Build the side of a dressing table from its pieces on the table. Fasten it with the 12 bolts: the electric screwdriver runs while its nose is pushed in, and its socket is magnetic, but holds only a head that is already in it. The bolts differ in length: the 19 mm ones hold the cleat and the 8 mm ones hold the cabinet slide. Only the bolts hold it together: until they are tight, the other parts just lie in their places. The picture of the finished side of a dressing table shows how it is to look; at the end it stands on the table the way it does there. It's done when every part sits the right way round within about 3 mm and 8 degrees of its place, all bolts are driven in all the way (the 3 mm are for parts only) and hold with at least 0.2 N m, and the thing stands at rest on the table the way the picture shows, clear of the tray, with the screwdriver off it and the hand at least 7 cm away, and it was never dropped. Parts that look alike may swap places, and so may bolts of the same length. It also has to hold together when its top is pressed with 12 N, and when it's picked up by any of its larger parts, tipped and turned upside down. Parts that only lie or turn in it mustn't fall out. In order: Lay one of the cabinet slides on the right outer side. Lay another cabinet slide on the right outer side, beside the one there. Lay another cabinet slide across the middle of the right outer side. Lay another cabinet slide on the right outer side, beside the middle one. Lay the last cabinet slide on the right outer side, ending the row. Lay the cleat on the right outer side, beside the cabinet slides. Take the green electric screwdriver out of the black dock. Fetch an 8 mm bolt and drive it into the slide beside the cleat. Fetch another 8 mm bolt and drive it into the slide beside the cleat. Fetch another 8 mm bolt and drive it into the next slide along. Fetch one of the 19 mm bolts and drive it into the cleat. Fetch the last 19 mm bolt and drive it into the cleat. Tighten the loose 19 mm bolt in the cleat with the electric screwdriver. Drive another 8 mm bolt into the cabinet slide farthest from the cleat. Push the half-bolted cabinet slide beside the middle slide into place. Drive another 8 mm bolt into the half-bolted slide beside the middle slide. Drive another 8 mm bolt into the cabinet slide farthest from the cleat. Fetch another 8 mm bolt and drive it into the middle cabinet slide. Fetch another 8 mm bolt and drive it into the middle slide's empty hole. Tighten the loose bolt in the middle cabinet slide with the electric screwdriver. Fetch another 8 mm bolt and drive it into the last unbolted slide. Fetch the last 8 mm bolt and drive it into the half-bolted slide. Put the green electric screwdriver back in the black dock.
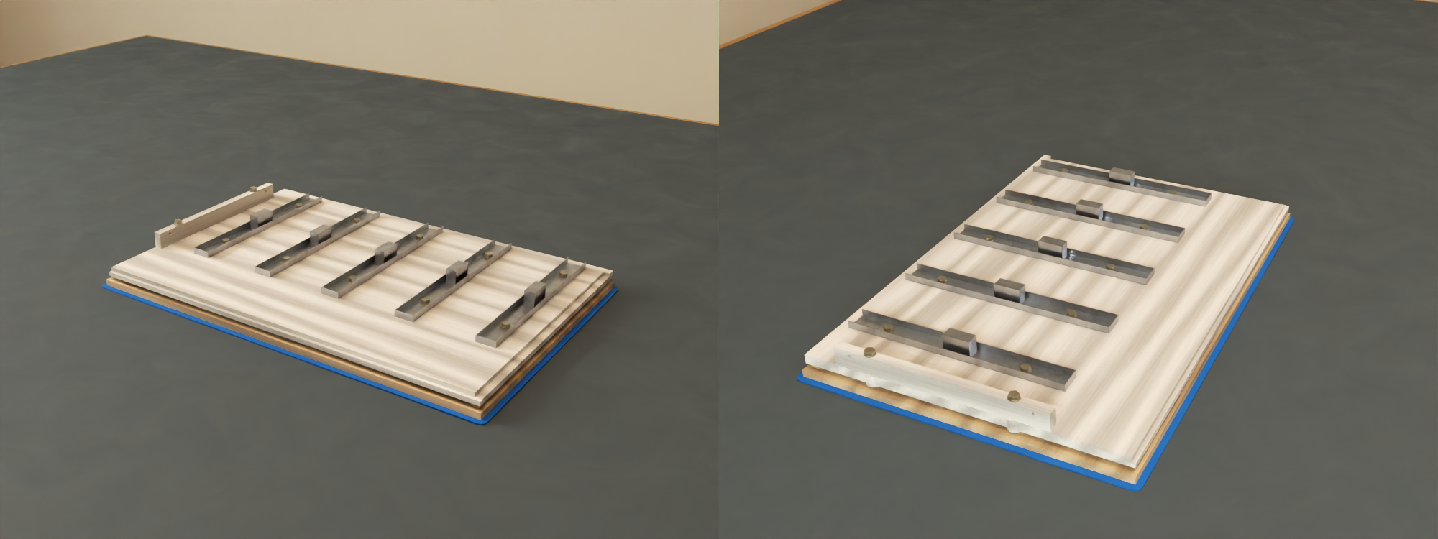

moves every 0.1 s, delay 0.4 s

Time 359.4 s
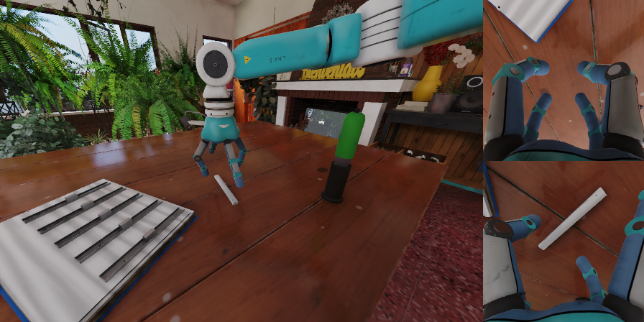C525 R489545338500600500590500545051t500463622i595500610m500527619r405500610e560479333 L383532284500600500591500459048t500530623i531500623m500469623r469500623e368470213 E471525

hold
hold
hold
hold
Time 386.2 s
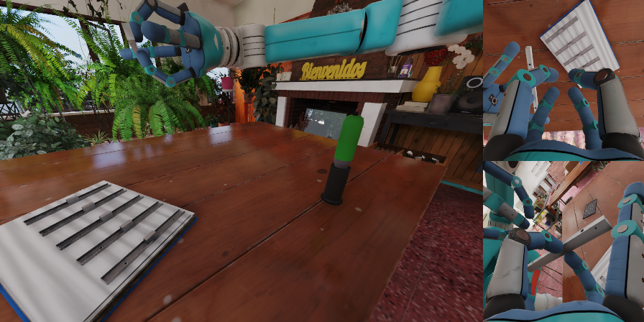C525 R465488316424509436507600506007t500490611i582500619m500510611r417500619e575475333 L459476298500600500475500403021t500517623i517500623m500483623r483500623e407439251 E471525

R485498485498500504500
R488499487498500503500
R493499492
hold
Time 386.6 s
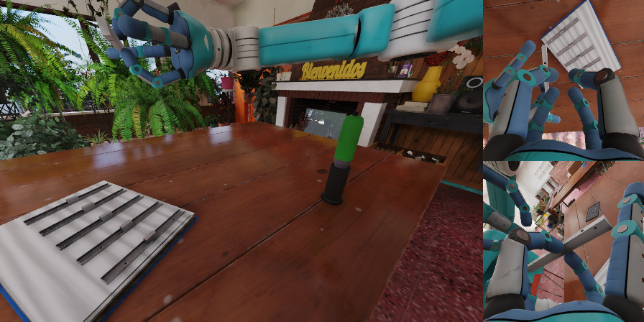C525 R461488312424505436504600503007t500490611i582500619m500510611r417500619e572478333 L461476298500600499473499404021t500517623i517500623m500483623r483500623e408439252 E471525

hold
hold
hold
hold
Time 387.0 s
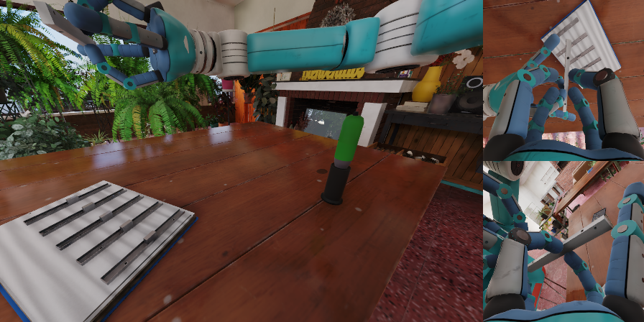C525 R455488307423500436500600500007t500490611i582500619m500510611r417500619e568482333 L461476298500600499473499404021t500517623i517500623m500483623r483500623e409439252 E471525

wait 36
Rm500492495
Rt500506496
hold
hold
Rt500505496
Rm500491494
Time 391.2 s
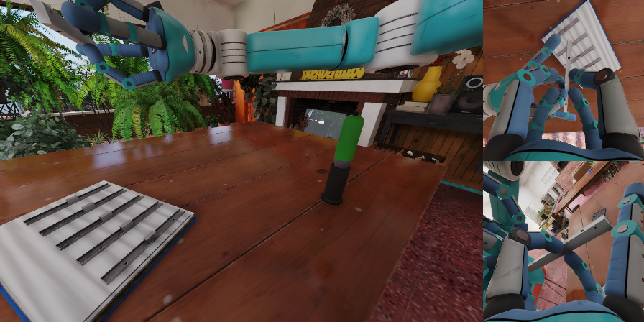C525 R455488306423500436500600500007t500490611i582500619m500510611r417500619e568482333 L461476298500600499473499404021t500517623i517500623m500483623r483500623e409439252 E471525

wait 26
Rm500491493
hold
hold
hold
hold
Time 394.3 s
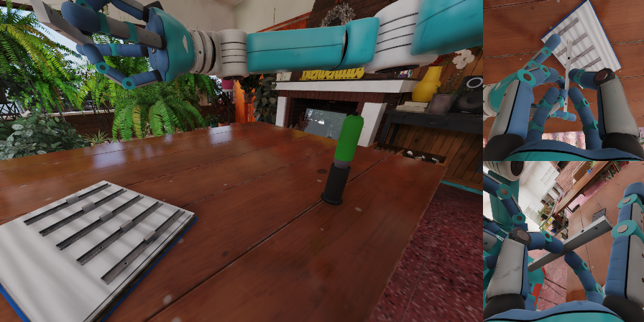C525 R455488306423500436500600500007t500490611i582500619m500511611r417500619e568482333 L461476298500600499473499404021t500517623i517500623m500483623r483500623e409439252 E471525

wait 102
L499502498500501501500
L498510497500502502500
L498516496499502503500
L498516496499502502500
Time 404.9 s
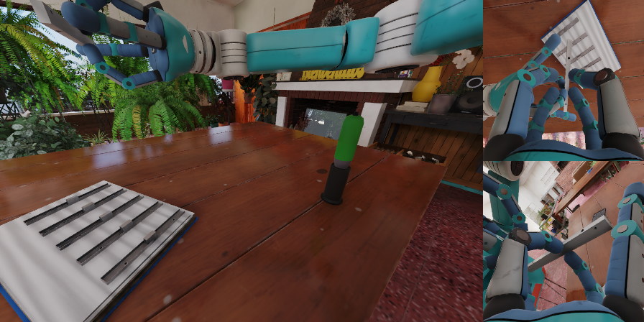C525 R455488306423500436500600500007t500490611i582500619m500511611r417500619e568482333 L461476298500600499473499404021t500517623i517500623m500483623r483500623e409439252 E471525

L499513497
L500511498
L500508499500500501500
L501503499
